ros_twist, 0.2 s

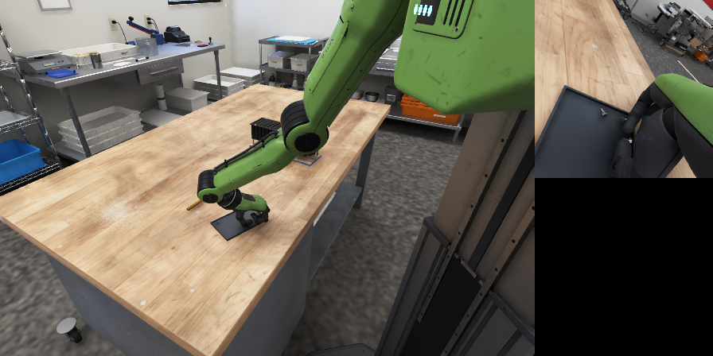R 270 -397 -1, -9 -3 -100, -96 -27 10, 3, tips 18 34 106, 18 61 107, 6 43 74, -10 40 66. Base. Camera 338 291 606, -13 -83 -54, -99 16 0

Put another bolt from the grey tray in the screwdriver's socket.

twist: {linear: {x: 0.000, y: 0.000, z: 0.000}, angular: {x: 0.00, y: 0.00, z: 0.00}}
gripper: {position: 0.004}
thumb: {thumb_x: 0.000, thumb_y: 0.000, thumb_z: 0.000}
index: {index_x: 0.000, index_y: 0.000, index_z: 0.000}
middle: {middle_x: 0.000, middle_y: 0.000, middle_z: 0.000}
ring: {ring_x: 0.000, ring_y: 0.000, ring_z: 0.000}
cmd_vel: {linear: {x: 0.000, y: 0.000}, angular: {z: 0.00}}
